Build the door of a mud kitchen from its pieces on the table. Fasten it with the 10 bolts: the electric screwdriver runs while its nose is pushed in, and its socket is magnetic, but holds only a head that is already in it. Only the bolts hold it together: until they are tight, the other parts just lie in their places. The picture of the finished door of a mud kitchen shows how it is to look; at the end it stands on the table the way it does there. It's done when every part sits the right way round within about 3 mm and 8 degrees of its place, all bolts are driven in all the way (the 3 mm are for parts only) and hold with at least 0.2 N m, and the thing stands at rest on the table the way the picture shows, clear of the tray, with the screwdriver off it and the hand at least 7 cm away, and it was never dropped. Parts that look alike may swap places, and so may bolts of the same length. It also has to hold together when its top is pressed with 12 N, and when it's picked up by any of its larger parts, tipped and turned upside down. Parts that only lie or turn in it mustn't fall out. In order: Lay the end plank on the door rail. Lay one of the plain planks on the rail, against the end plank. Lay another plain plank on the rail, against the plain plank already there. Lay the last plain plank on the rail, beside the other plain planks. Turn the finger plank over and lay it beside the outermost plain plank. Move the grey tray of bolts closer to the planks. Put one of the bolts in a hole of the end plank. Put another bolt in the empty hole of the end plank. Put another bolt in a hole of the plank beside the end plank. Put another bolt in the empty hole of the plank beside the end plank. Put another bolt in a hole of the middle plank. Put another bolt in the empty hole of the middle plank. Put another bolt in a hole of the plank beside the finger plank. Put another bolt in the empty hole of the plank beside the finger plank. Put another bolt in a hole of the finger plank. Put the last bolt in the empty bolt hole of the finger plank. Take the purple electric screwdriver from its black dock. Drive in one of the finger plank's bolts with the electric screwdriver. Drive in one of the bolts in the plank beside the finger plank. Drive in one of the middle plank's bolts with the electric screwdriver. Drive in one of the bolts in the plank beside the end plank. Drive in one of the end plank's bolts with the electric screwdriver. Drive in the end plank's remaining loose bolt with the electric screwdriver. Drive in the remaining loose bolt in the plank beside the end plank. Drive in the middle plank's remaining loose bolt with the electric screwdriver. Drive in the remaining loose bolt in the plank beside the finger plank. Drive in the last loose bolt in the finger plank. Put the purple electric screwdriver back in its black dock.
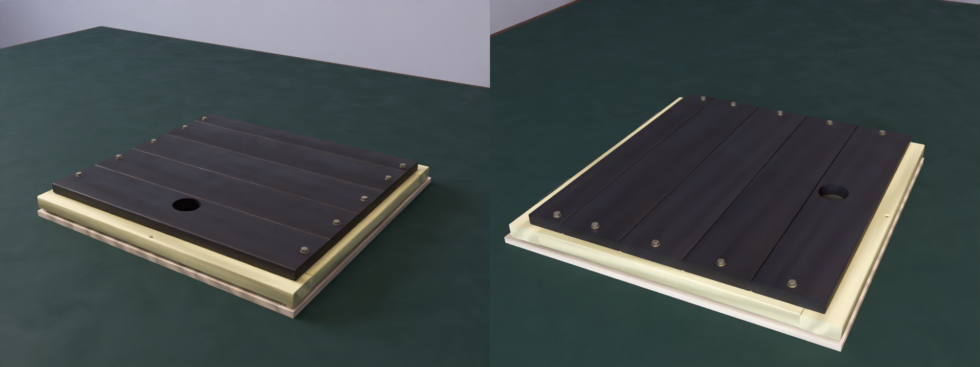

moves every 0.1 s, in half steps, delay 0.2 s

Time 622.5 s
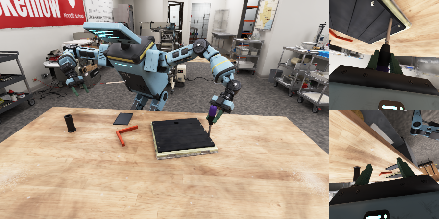C528 R351625538551579465557500582070e303563630 L558616433441564450565500424029e556539516

hold
hold
L497512500
hold
hold
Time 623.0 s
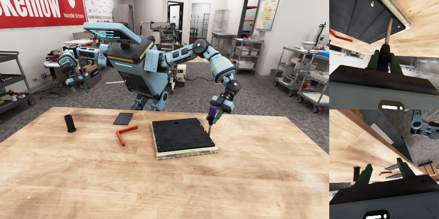C528 R351625538551579465557500582070e303563630 L558616433441564450565500424029e556539516

L497512500
hold
L497512500
hold
L497512500
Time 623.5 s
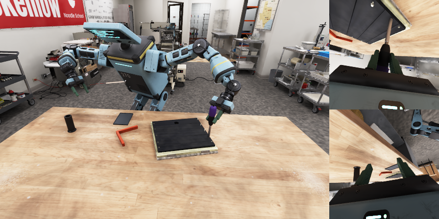C528 R351625538551579465557500582070e303563630 L558616433441564450565500424029e556540516

hold
L497512500
hold
hold
hold
